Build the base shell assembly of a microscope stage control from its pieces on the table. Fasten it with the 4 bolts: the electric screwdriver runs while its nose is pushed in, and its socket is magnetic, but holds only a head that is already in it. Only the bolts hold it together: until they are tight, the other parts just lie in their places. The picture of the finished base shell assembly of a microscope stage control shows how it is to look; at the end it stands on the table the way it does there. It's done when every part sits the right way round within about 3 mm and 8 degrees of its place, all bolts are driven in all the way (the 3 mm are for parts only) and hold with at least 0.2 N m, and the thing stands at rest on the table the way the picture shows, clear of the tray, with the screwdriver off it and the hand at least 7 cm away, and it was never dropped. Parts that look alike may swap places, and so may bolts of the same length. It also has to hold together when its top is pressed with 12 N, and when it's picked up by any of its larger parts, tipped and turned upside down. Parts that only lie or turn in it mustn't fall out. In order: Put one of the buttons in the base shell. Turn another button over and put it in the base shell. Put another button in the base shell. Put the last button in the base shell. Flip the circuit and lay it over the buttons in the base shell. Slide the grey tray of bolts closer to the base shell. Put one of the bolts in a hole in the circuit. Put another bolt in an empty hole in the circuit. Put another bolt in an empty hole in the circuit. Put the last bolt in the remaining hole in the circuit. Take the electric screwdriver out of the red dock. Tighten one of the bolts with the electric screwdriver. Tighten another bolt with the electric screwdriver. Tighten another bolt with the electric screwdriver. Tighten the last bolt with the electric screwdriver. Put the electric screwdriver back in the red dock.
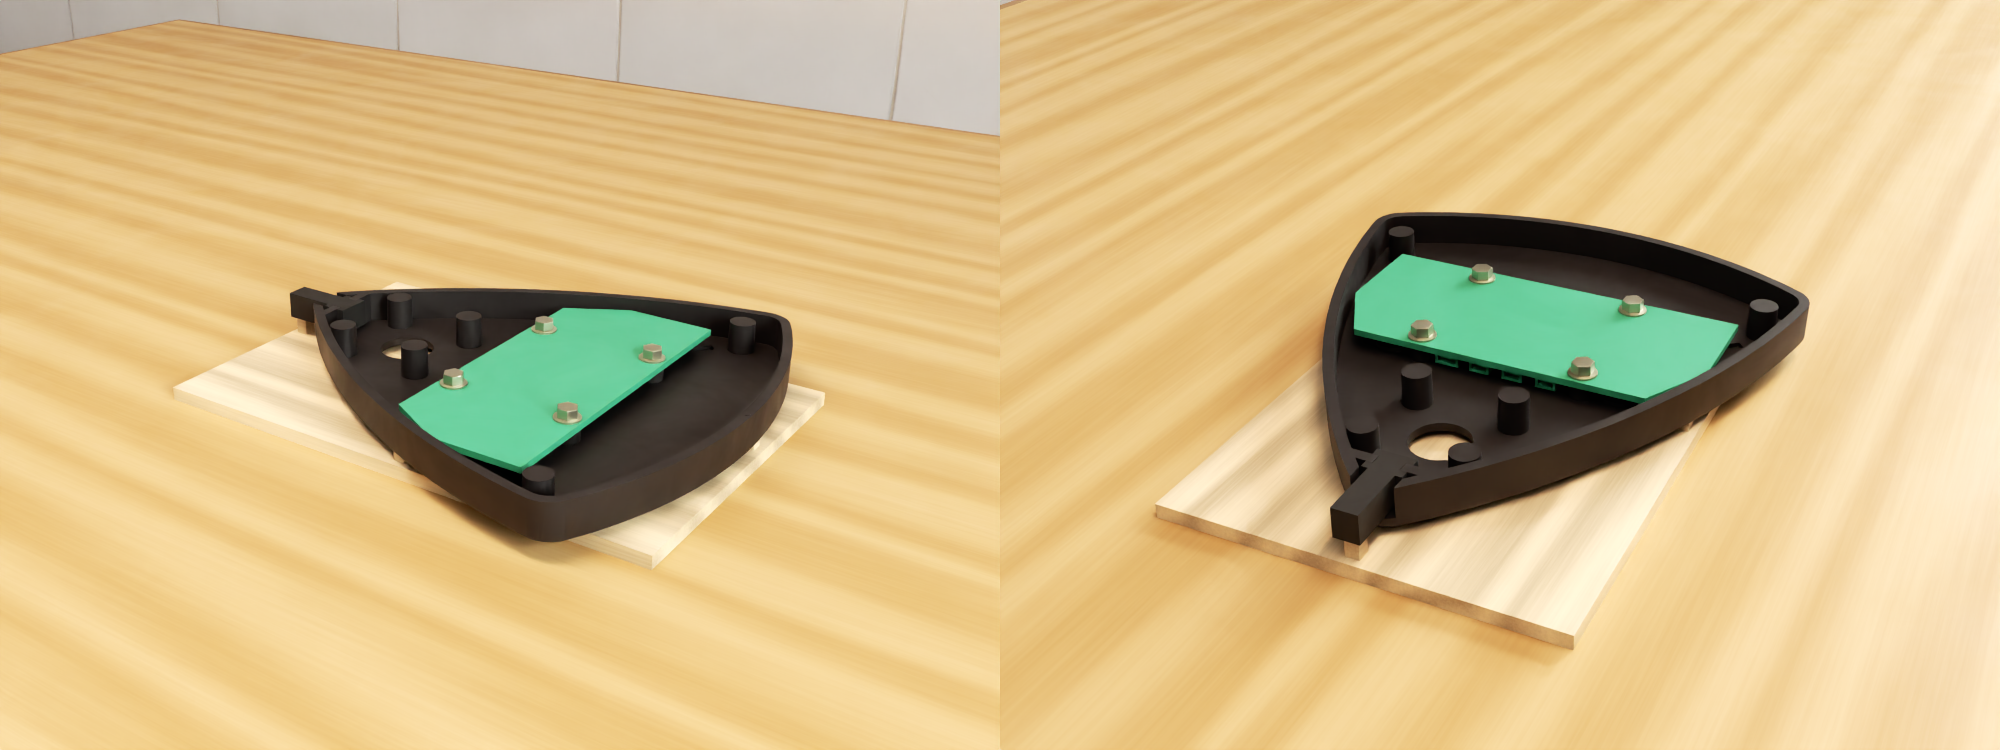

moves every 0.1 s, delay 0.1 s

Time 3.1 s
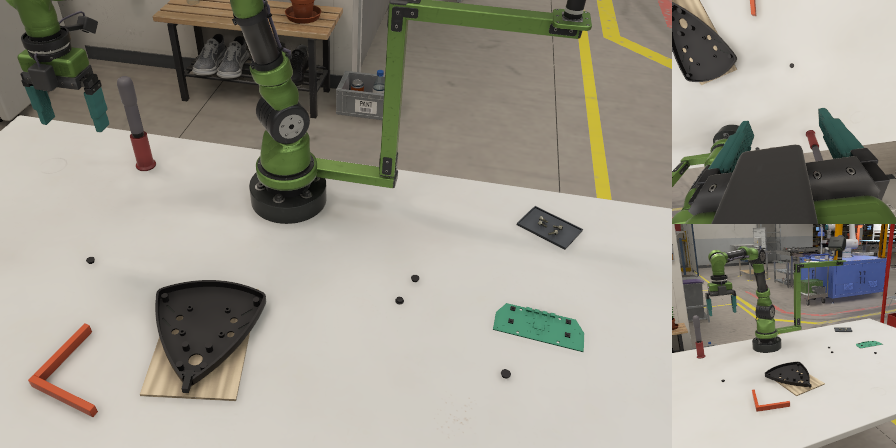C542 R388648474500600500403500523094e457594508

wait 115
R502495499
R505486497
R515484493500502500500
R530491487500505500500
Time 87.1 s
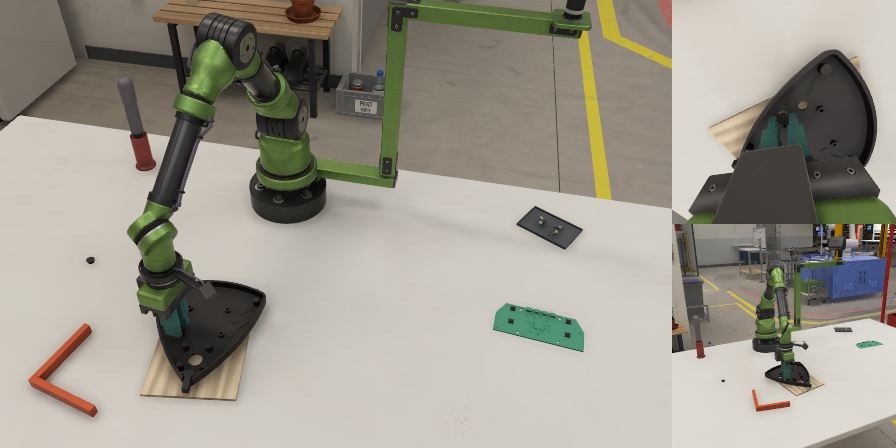C542 R430719419499600500533501595015e458609470

R501506499
R501505500
R501504500
R500502500
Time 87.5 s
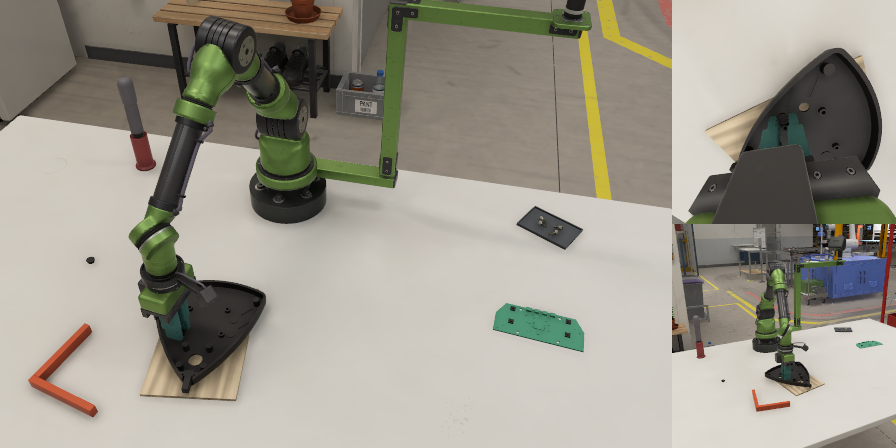C542 R430720419499600500533501595015e458610469

R500501500
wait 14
R500500500500500500514
R500500500500500500505
hold
hold
hold
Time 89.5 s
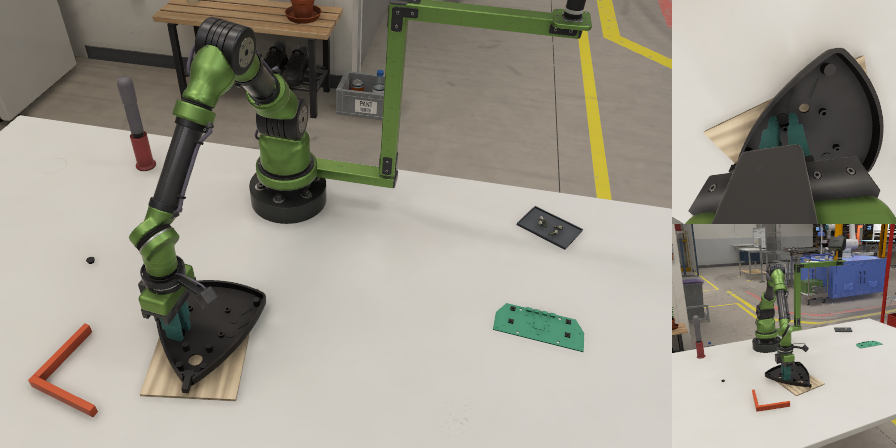C542 R430721419499600500533501595015e458610469

hold
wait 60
R500498500
R499489500
R497478502
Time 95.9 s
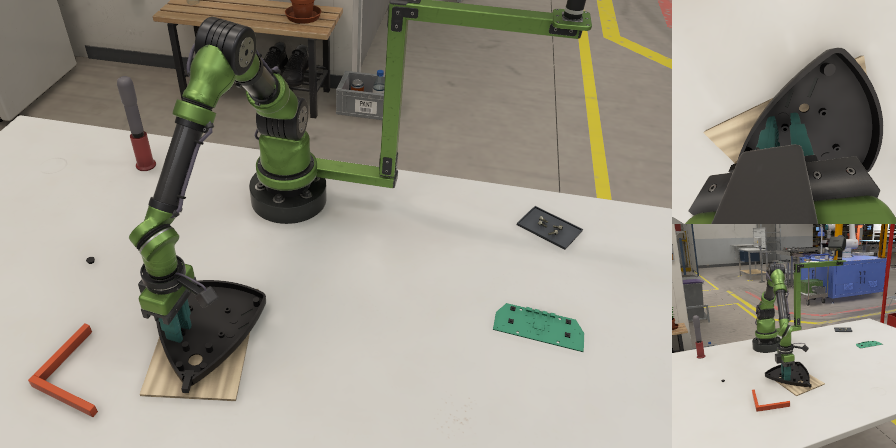C542 R430721419499600500533501595020e458610469

R487474513
R475476524500499500503
R467482529500498499500
R463489531501498499505
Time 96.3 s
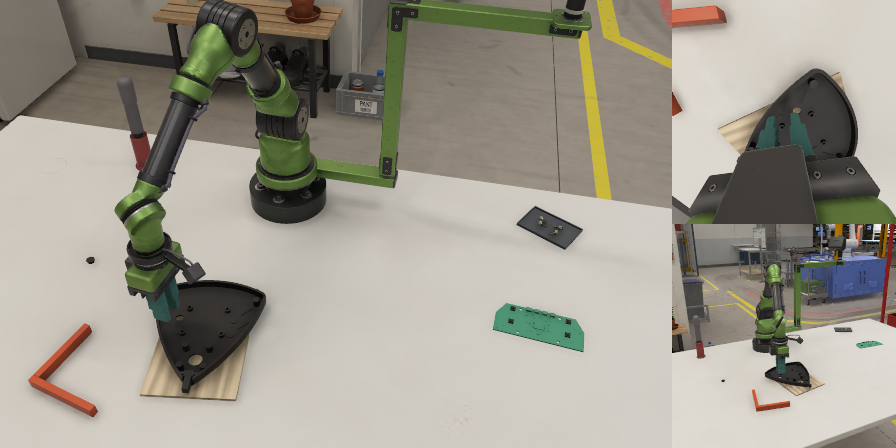C542 R424711424499600499532501595020e458605476

R462495533501498500500
R462498533
R462500532500498500500
R462502532500498500500
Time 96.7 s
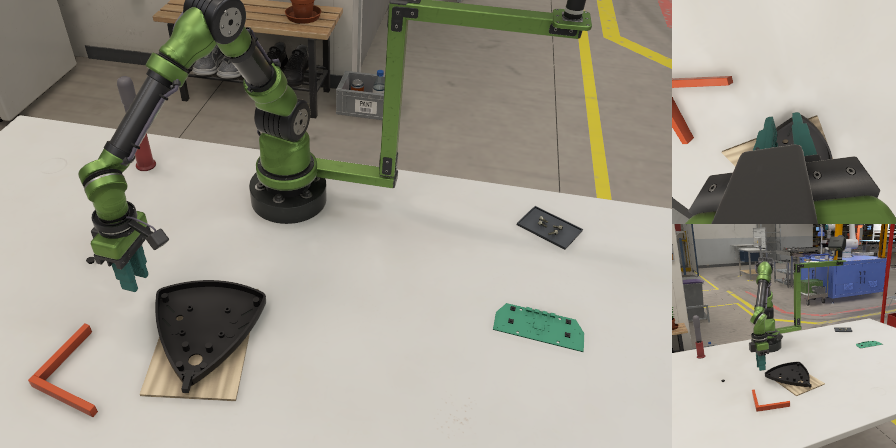C542 R407707438500600500529500596025e452603482

R462505532500498500500
R463507531501498500504
R464509532501498500500
R465510531
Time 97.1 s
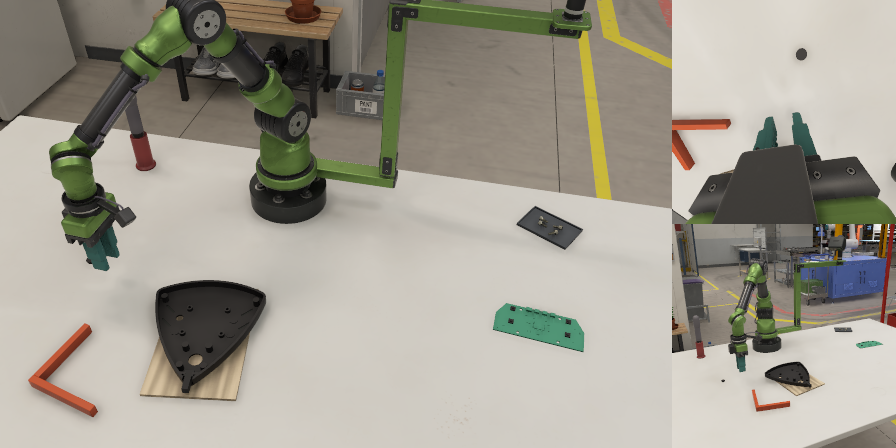C542 R390709452501600500526500597025e443605485

R468514527500499500500
R474518522500499500497
R483520514500499501500
R492518506
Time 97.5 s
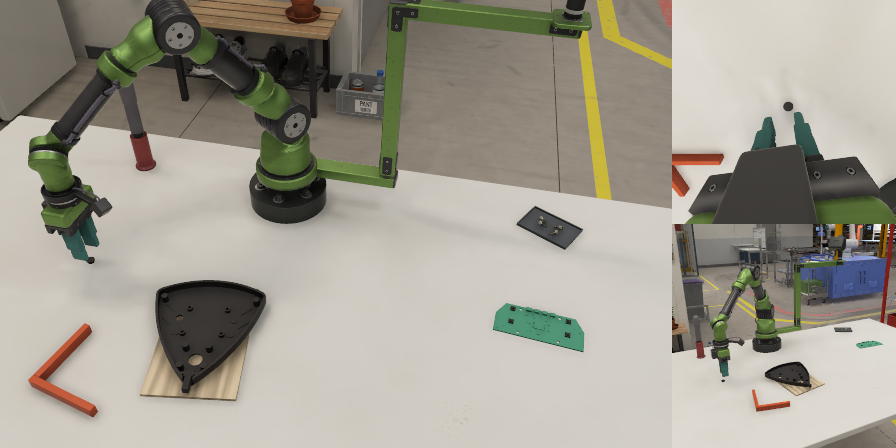C542 R376716464501600500524500597029e433610486

R497511502
hold
hold
hold
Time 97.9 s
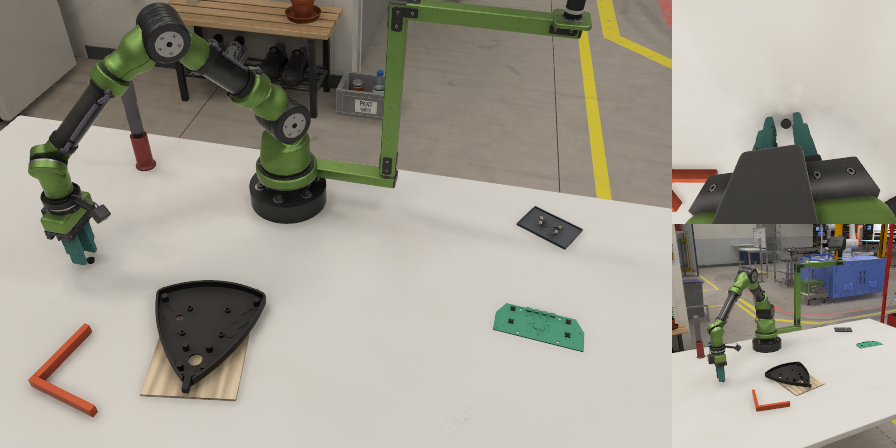C542 R374721466500600500524500597026e430613486

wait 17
R500502500
R500505501
R500507501
R500506500
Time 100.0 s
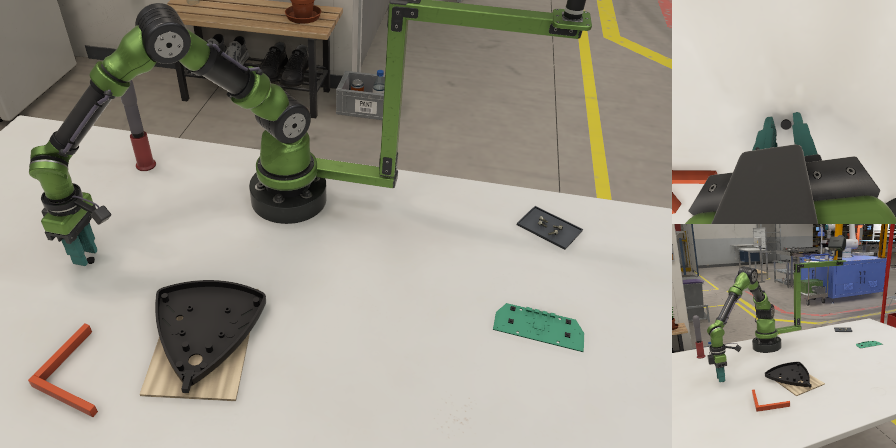C542 R374721466500600500524500597026e429613485

R500503500
R500502500500500500474
hold
hold
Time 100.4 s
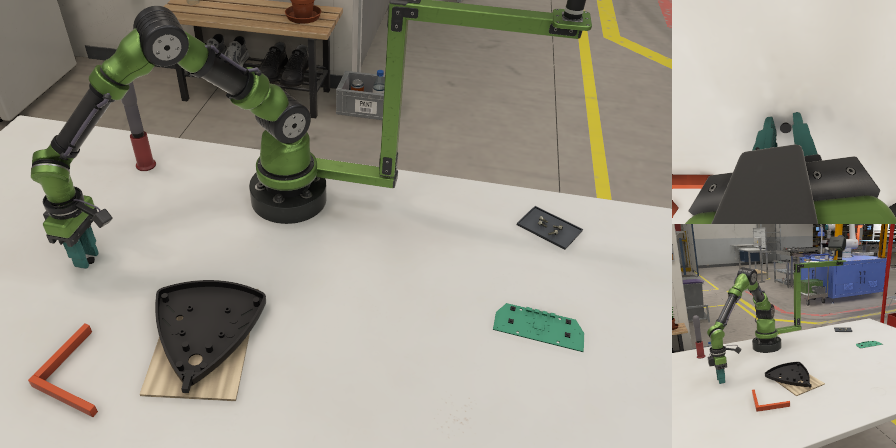C542 R374723466500600500524500597026e429614485

hold
hold
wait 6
Re502501496
hold
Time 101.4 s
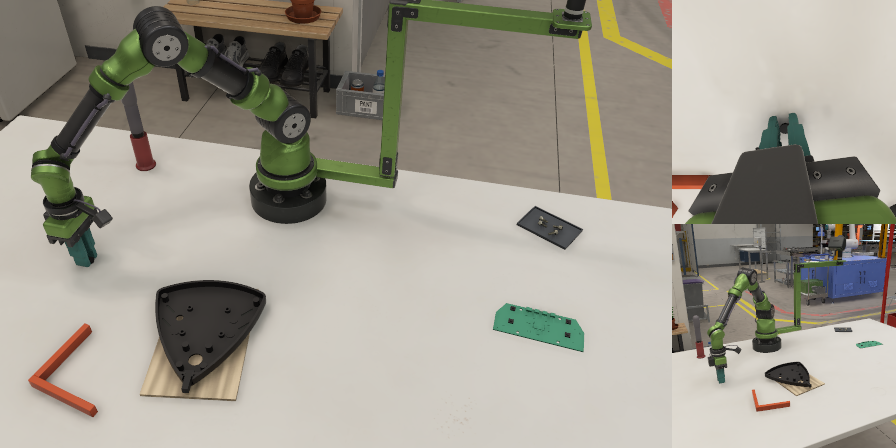C542 R374724466500600500524500597015e429614485

hold
hold
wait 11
R500498500
R503489498
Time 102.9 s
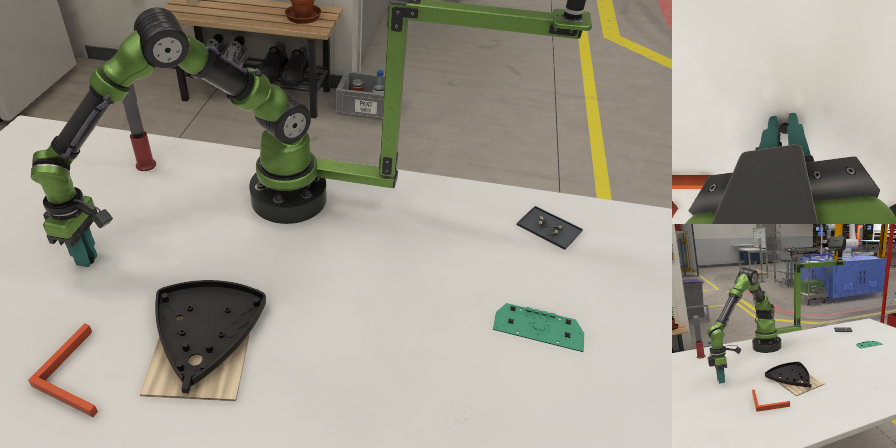C542 R374724466500600500524500597015e429614484

R508479495
R519476486500498500500
R530478477500497499500
R536483472500497500500
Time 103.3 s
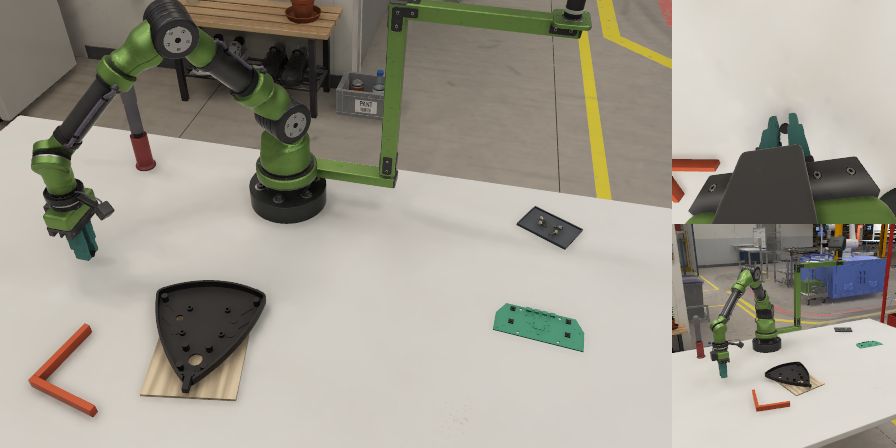C542 R377717464500600500524500597015e435609485

R539488470500497500500
R540494469500496499500
R540497470500496499500
R540499471500497500500
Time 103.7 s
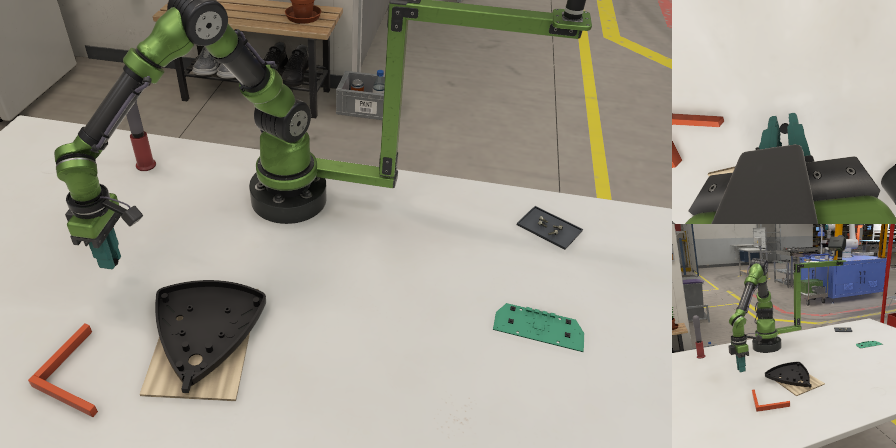C542 R395711450500600500518500598015e446604484

R539500471500497500500
R539503470500497500500
R540506469500497499500
R536510472500497499500
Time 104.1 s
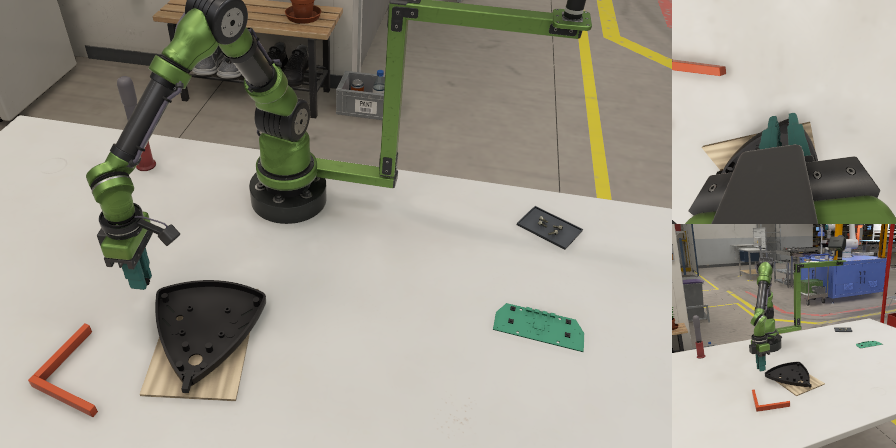C542 R413711437500600500513500599015e454603481

R528513478499498500500
R518517487499499500500
R509517495
R503510499
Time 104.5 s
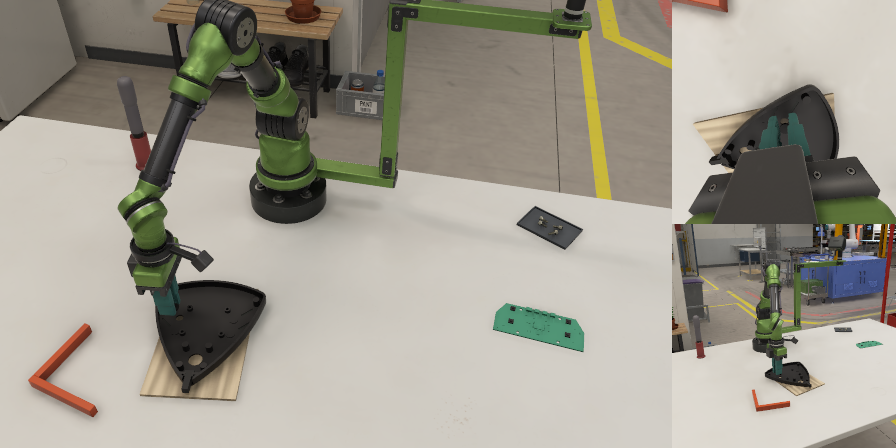C542 R425715428500600500510500600015e457606475

R500503500
hold
hold
hold
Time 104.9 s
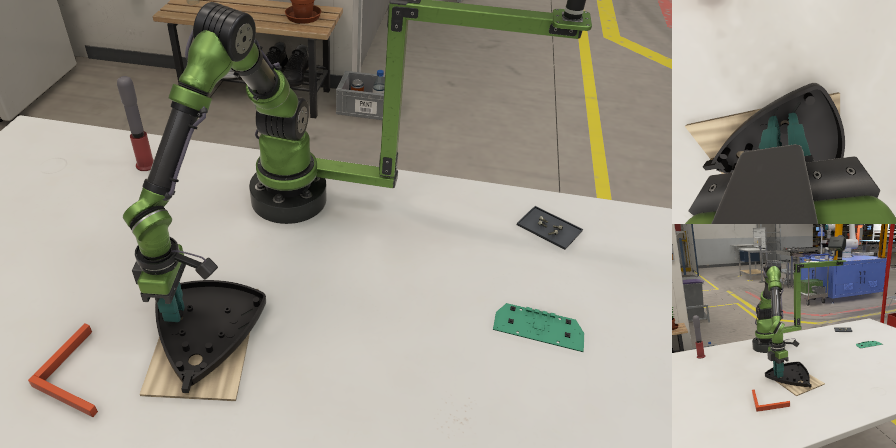C542 R426719427500600500510500600015e457607474

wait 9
R500502500
R500504499
R500505499
R500504500
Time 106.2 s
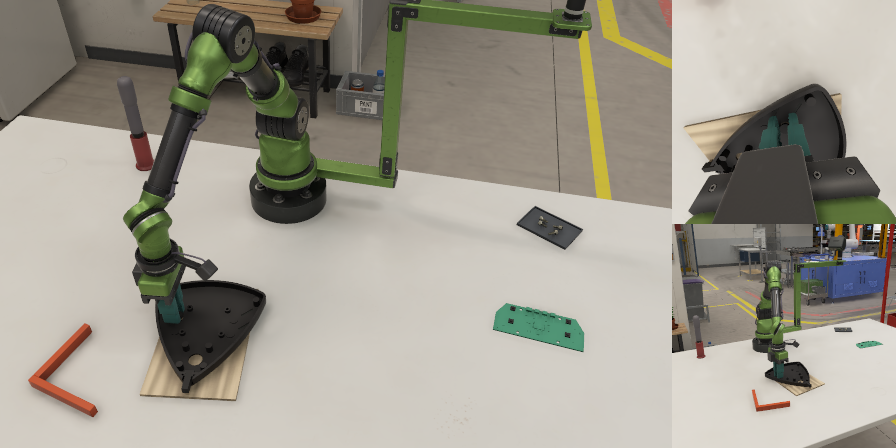C542 R426720427500600500510500600015e457607473

R500502500
R500502500
hold
hold
hold
hold
hold
hold
hold
hold
hold
hold
hold
hold
hold
hold
R500502501
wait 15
R501502501
hold
hold
hold
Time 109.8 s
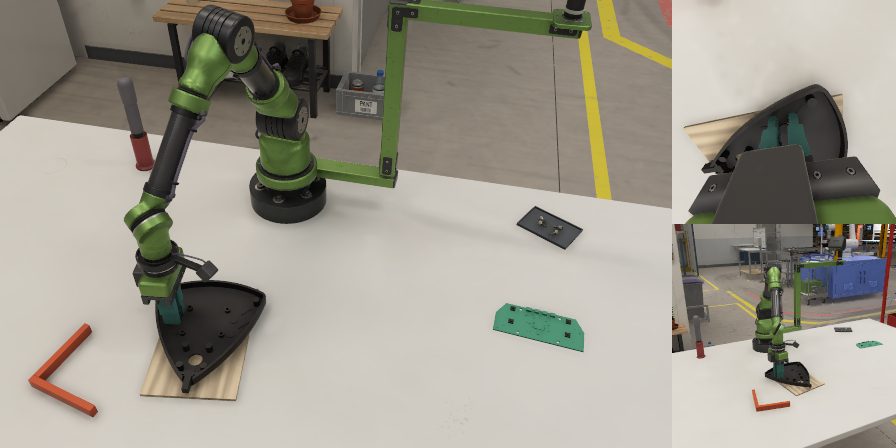C542 R426721427500600499510501600015e457607473

hold
hold
hold
hold
hold
hold
hold
hold
hold
hold
hold
hold
hold
R501503501
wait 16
R501501501
hold
hold
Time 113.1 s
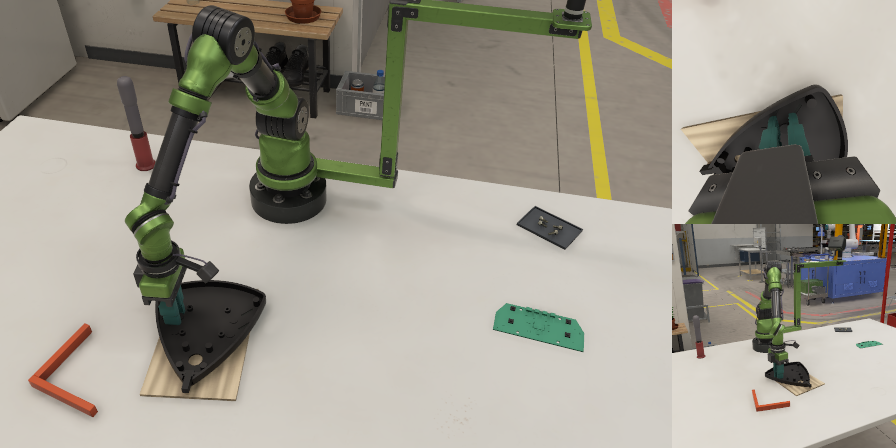C542 R427721427500600499509501600015e457607472

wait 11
R501501501501500500515
R501501501501500500505
hold
hold
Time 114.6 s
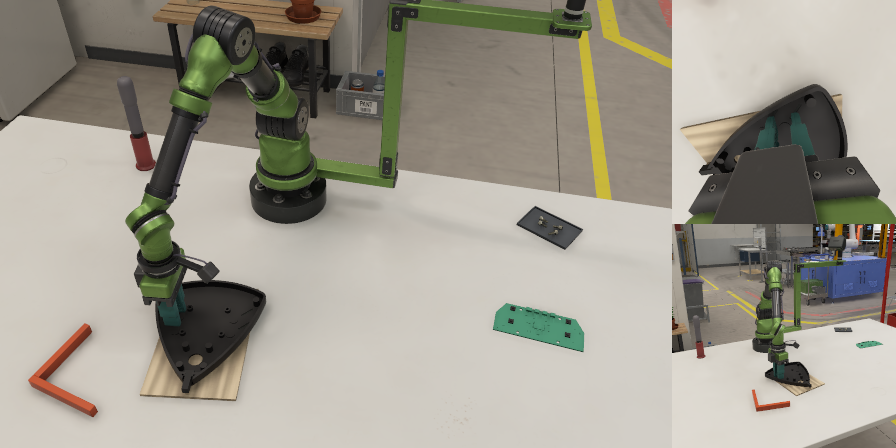C542 R427721428500600500510500600022e457607472

hold
hold
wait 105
R501496500
R502485501
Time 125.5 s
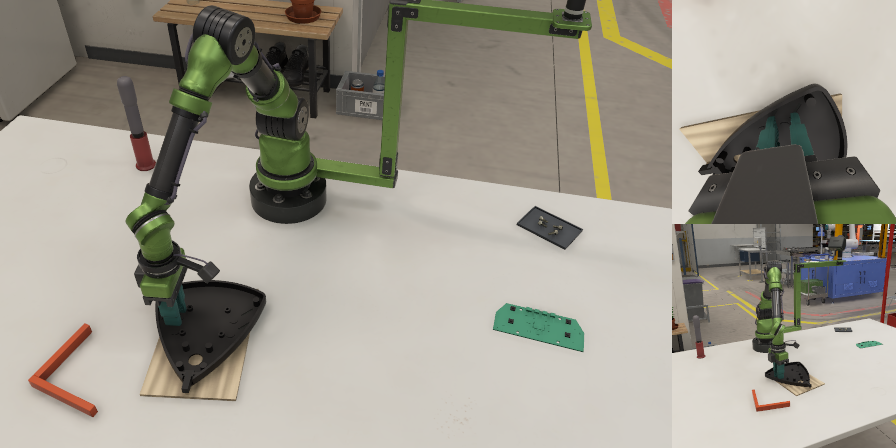C542 R427721428500600500509500600020e457607472

R509477500
R526478499500501500500
R540482499500502500506
R546487499
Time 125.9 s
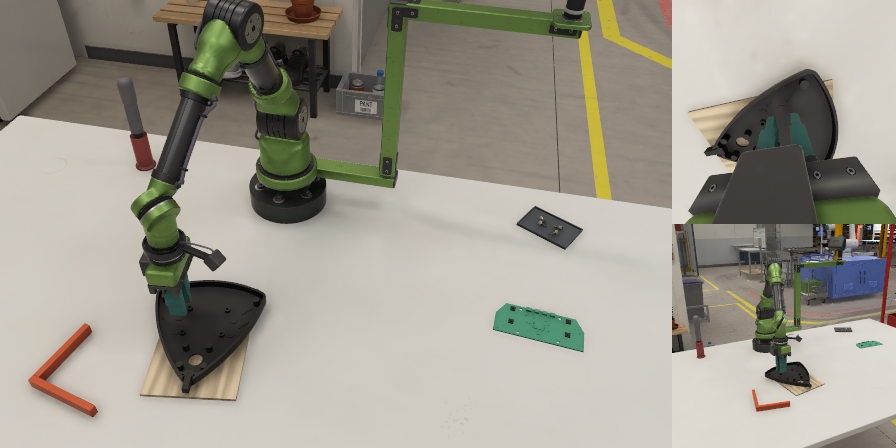C542 R433713428500600500510500599020e462603478

R548491499500502499516
R548494499500502499500
R548495499500502500510
R550495499500502500500
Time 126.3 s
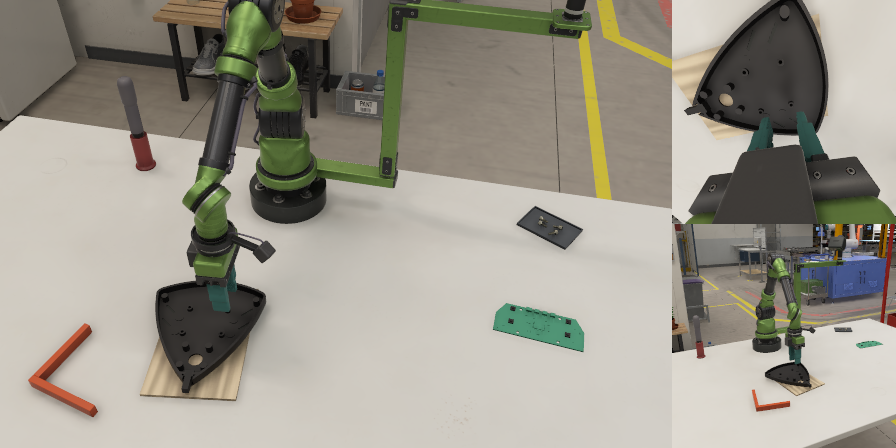C542 R453709427500600500513500599036e470599483

R551496499500502499511
R551498498500502499500
R550499498500502499510
R550499498500502500500
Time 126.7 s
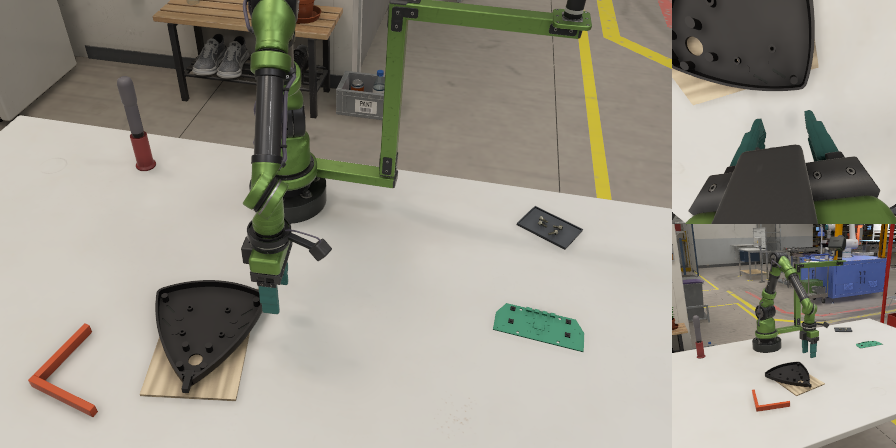C542 R476707427500600500516500599057e477598486

R550499498500502500510
R549500498500502499500
R548501498500502499506
R549500498500502500500
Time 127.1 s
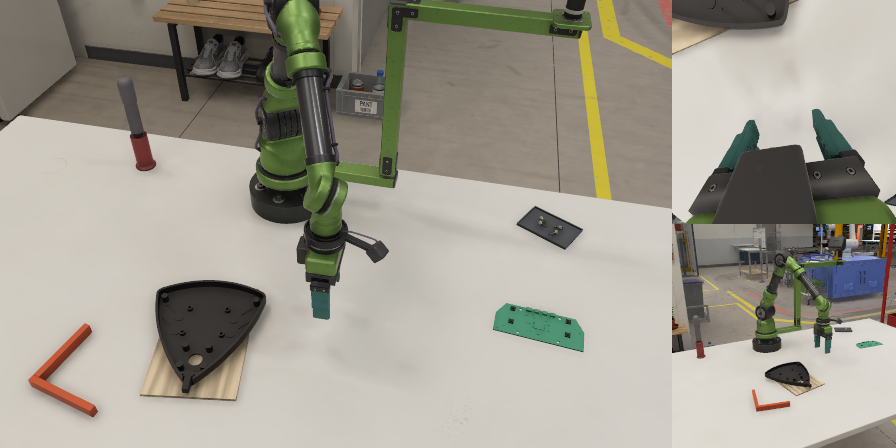C542 R498707426500600500519500598078e484600485

R550500498500502500500
R550501499500502499500
R550501500500502499500
R549502499500502500500
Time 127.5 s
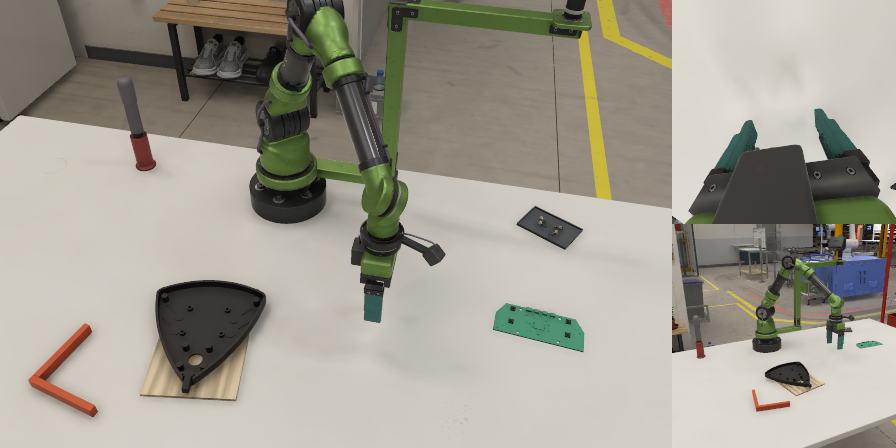C542 R517707426500600500522500598084e493603482

R549503498499502500500
R549504499499502499500e521514491
R550504501500502499500e517517487
R552504501e518520485
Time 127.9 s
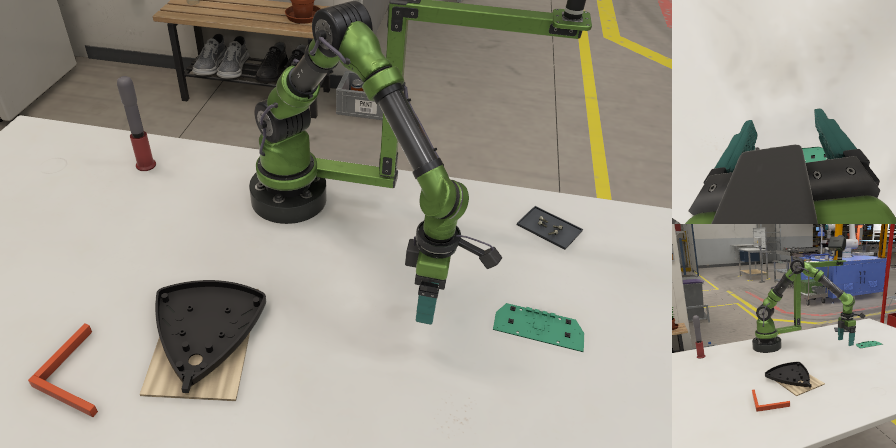C542 R540708426500600500525500597084e503609478

R552505500500502500500e520523485
R551505499e521526484
R550506498499502499500e522530485
R549509498e523535486
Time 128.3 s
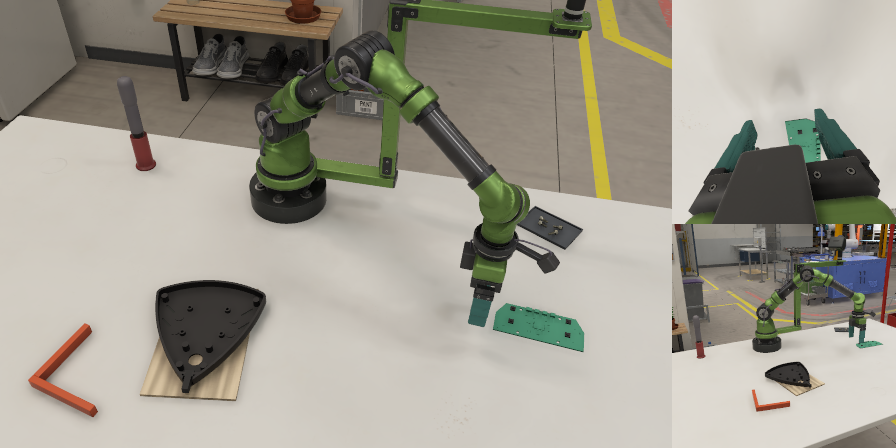C542 R565710426500600500528500596084e512620472

R547512498500501499500e524541486
R542514498e523544489
R533516498499501500500e520541493
R520518499
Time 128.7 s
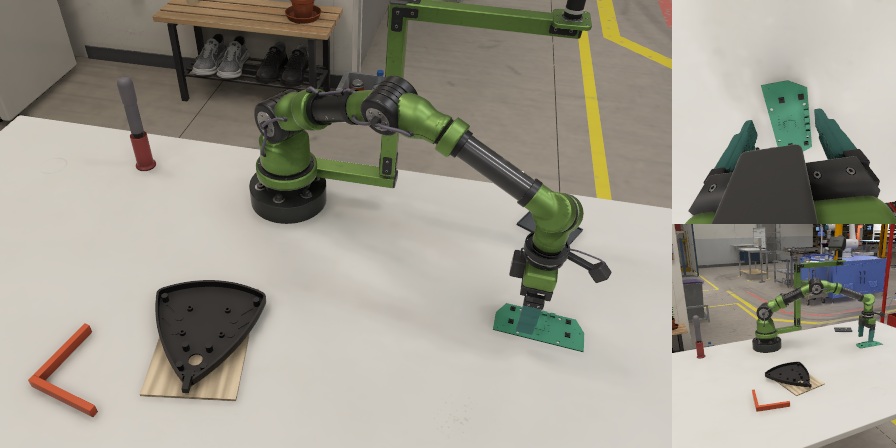C542 R586715425500600500530500595084e523637466

R509516500500500499500
R503508499
hold
hold
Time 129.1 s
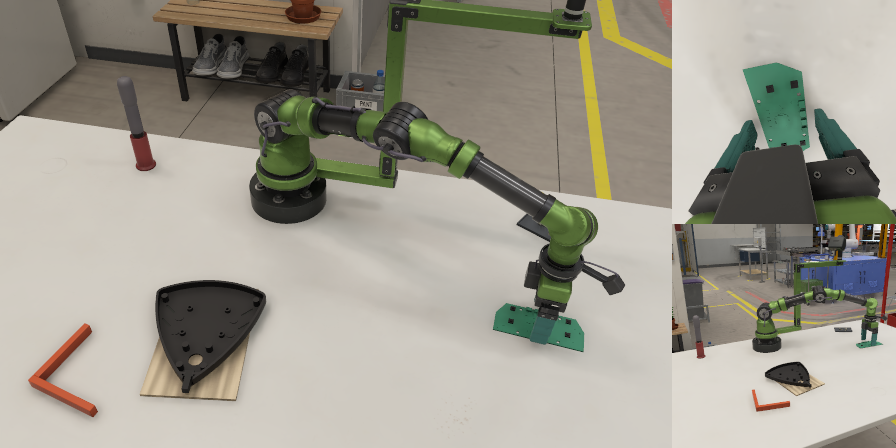C542 R591721425500600500531500595084e527646465

hold
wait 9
R499503500
R499506499
R500507499
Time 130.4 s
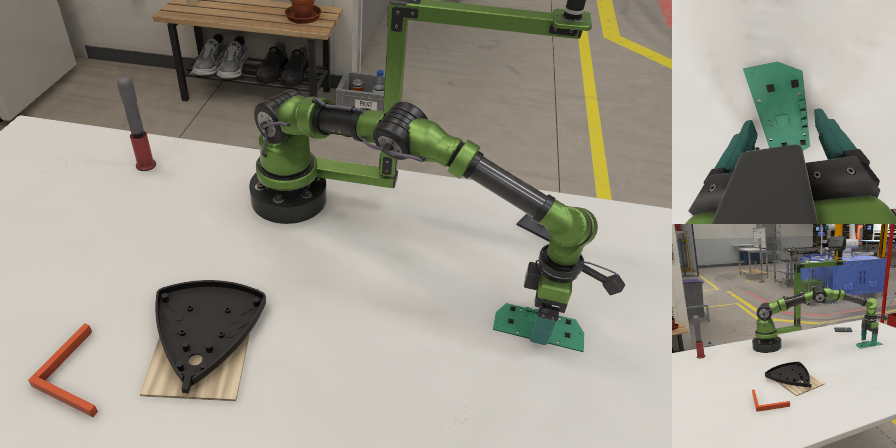C542 R591722425501600500531500595084e527646465

R500506500
R500504500
R500502500500500500460
R500501500500500500460
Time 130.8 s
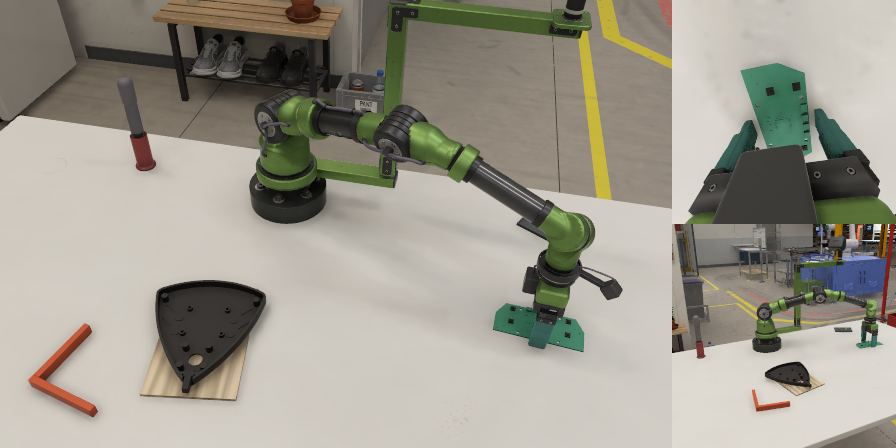C542 R591724425500600500531500595084e527647465

R500501500500500500460
hold
hold
R500501500500500500460
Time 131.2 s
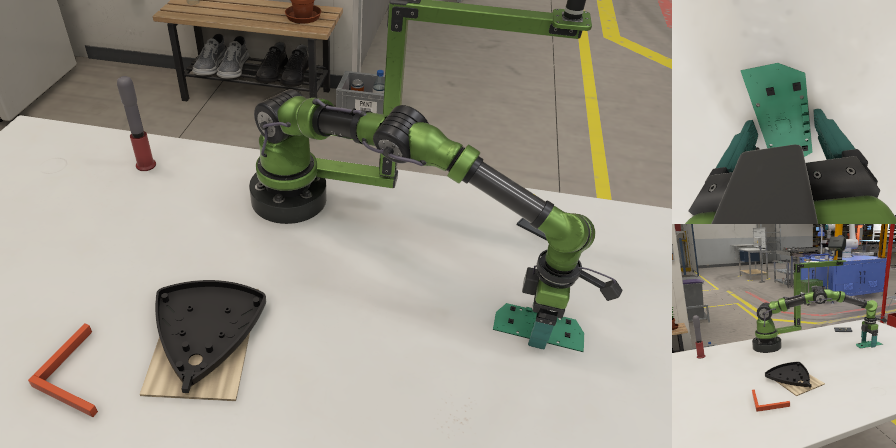C542 R591724425500600500531500595082e527647465

R500501500500500500490
R500501500500500500490
R500501500500500500490
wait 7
Re507497509
hold
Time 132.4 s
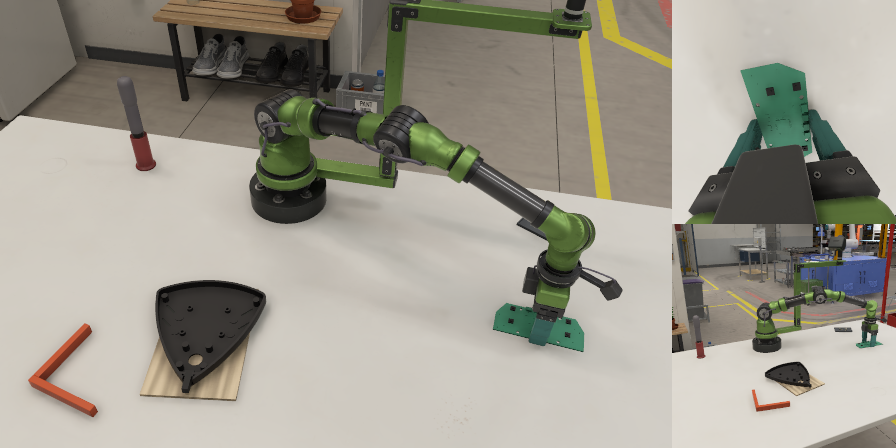C542 R591724425500600500531500595068e527647465

hold
hold
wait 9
R499496500
R496485500
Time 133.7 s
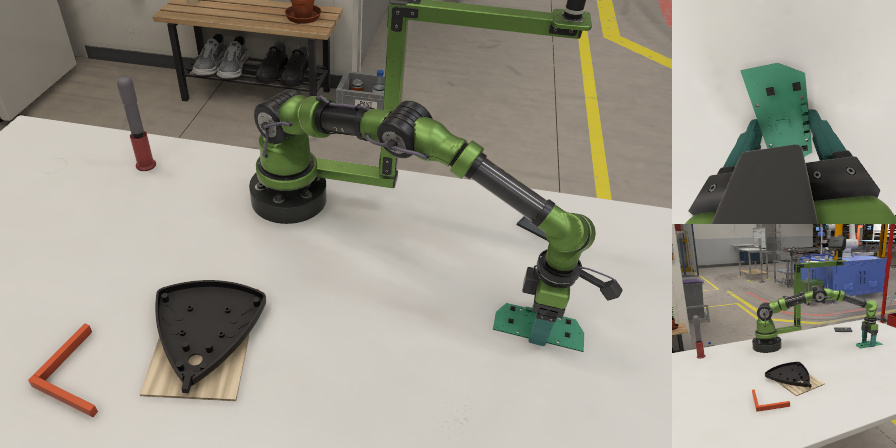C542 R591724425500600500531500595068e529647467

R488475498e487478498
R473472497501501502500
R460475497502502503500
R454481496502502503500
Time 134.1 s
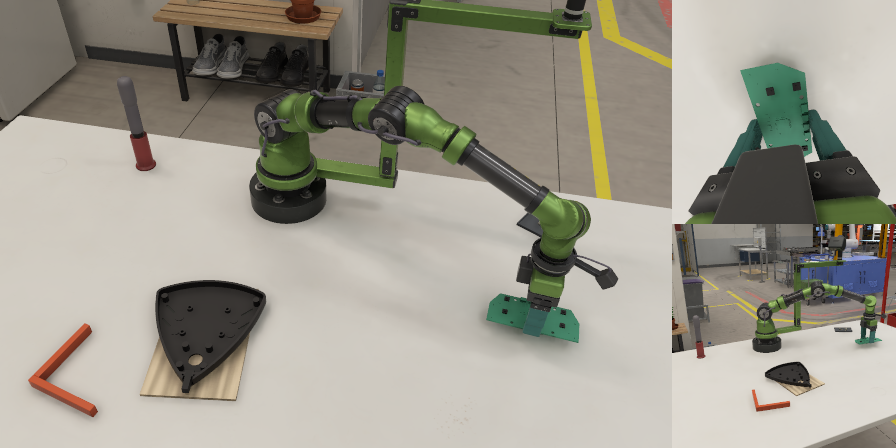C542 R585715424499600500532500595068e523637466

R451486496502502504500
R450490497502502504500
R450492498502502504500
R450493499502502504500
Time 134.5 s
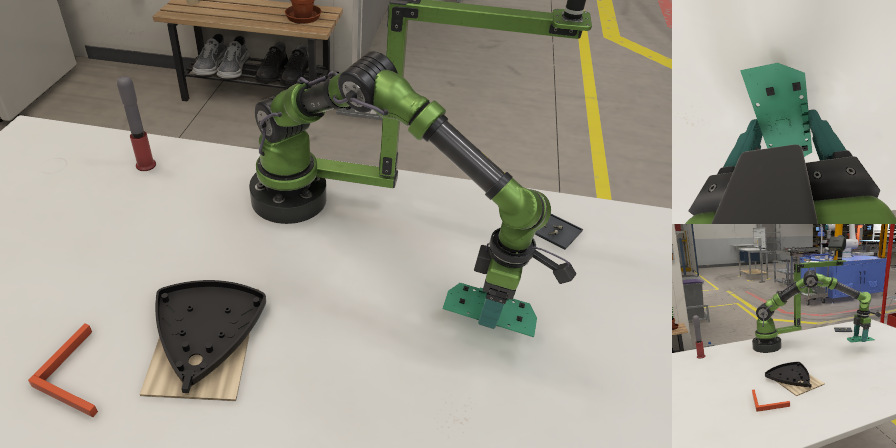C542 R566709423495600503534499594068e511623467

R450494499502502504500e474481503
R450497498502502504500
R451499498502502504500
R452499497502502504500
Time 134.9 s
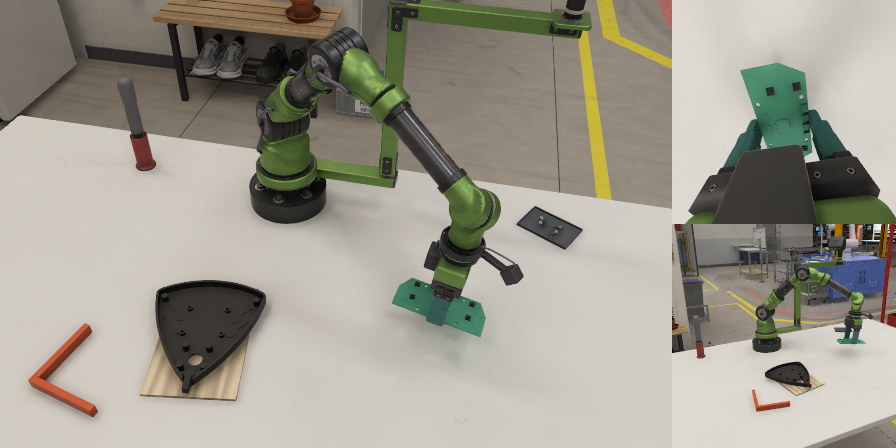C542 R544706422490599505537499593068e499614469

R452499496501502504500
R451500496501502504500
R450501497502502504500
R450500497502502504500
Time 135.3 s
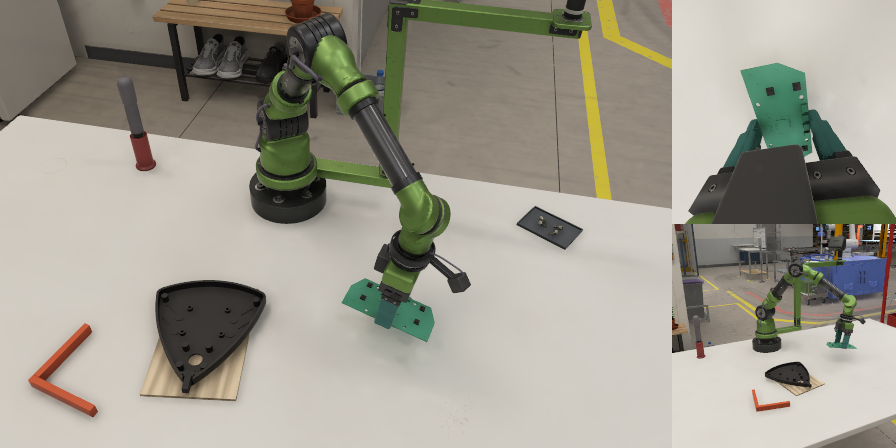C542 R523706420485599508540499592068e491609471

R450500497502502504500
R450501497501502504500
R449503497501502504500e482497499
R450503496501502503500
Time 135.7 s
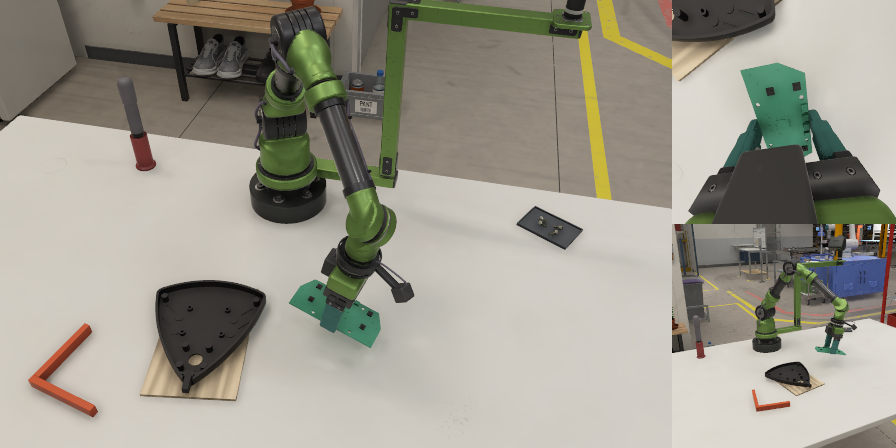C542 R500706419480597511543499590068e485607472

R450504496501502503500
R450506496501502504500
R452509496501502504500
R458512497501501502500
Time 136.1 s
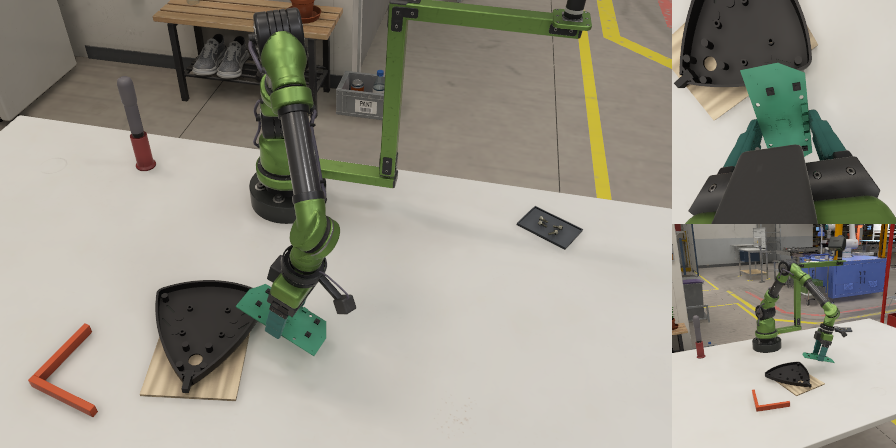C542 R478708417475596513546500589068e477607471

R469515497501500501500
R482517498
R493514499
R498507500
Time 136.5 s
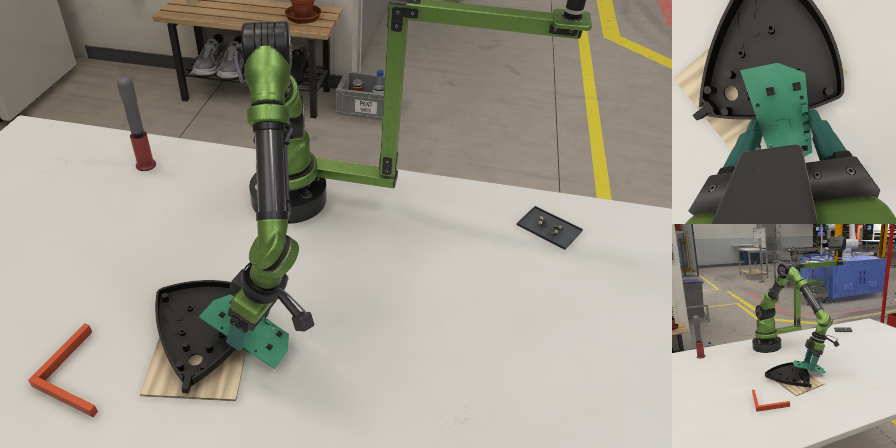C542 R461715415473595515547500588068e473610466

hold
hold
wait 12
R501502500
R501503500
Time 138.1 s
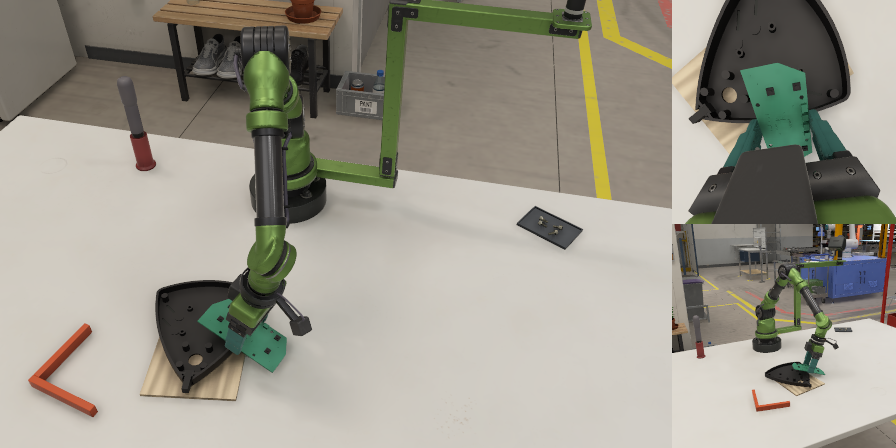C542 R460717415473595515547500588068e473611465

R500503501
R500502501500500500514
hold
R500500500
